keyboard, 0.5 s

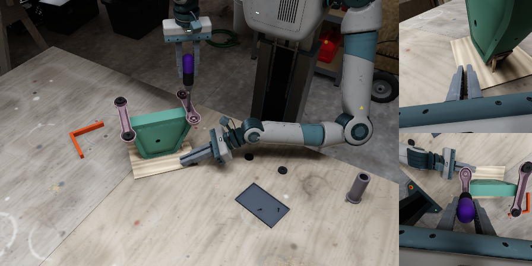R -32 636 914, 0 100 2, -99 0 -16, 33. L -50 954 839, -88 46 -10, -11 1 99, 8. Base. Camera 976, 0 70 72, 100 0 0

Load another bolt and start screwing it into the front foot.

R> a4 f2 s5 i3 l2 x10
